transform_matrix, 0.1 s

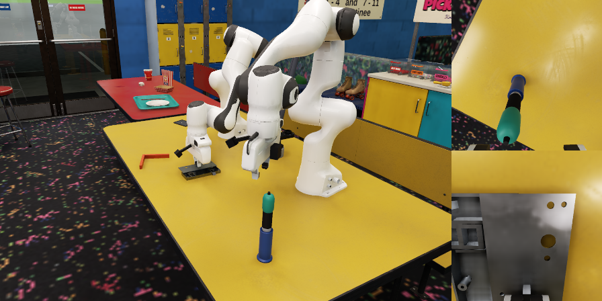R 426 -10 39, 0 0 -100, 0 -100 0, 5. L 495 590 280, 0 0 -100, -82 -57 0, 60. Camera 1015 1326 711, -45 -81 -39, -88 48 1
right matrix: 1.000 0.001 -0.003 0.426 0.001 -1.000 0.002 -0.010 -0.003 -0.002 -1.000 0.039; gripper: 0.005
left matrix: 0.568 -0.823 -0.002 0.495 -0.823 -0.568 0.003 0.590 -0.004 0.000 -1.000 0.280; gripper: 0.060

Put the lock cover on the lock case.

right matrix: 1.000 0.000 -0.004 0.426 0.000 -1.000 0.003 -0.010 -0.004 -0.003 -1.000 0.040; gripper: 0.000
left matrix: 0.525 -0.851 0.007 0.496 -0.851 -0.525 0.002 0.624 0.001 -0.007 -1.000 0.287
